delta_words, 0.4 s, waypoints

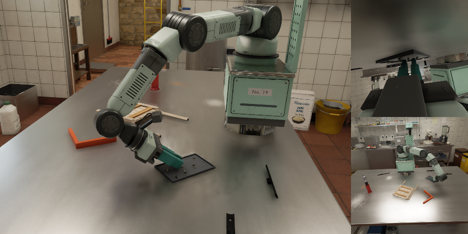R 15 445 796, 81 57 14, -17 0 99, 12. Camera 469, 1 36 93, 100 -3 0

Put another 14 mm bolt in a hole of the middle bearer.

R right 1 down 5
